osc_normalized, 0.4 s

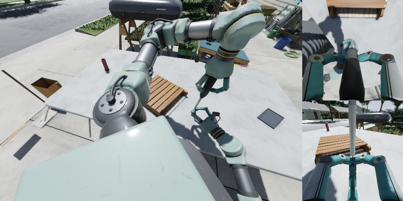R 415 278 870, 0 99 -14, 86 -7 -50, 0, tips 0 -8 133, 8 3 133, -7 4 133. L 418 275 1040, 2 -1 -100, 59 81 0, 28, tips 0 21 133, 20 -14 133, -18 -10 132. Base. Head 67 50. Camera 56 73 1361, 25 58 -77, 92 -40 0

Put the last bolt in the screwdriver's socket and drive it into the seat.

[0.000, 0.000, 0.000, 0.000, 0.000, 0.000, 0.86, 0.000, -0.027, 0.001, 0.020, 0.020, 0.001, -0.026, 0.016, 0.002, 0.000, 0.000, 0.000, 0.000, 0.000, 0.000, 0.81, 0.000, 0.000, 0.000, 0.000, 0.000, 0.000, 0.000, 0.000, 0.000, 0.000, 0.000, 0.000, 0.000, 0.000]
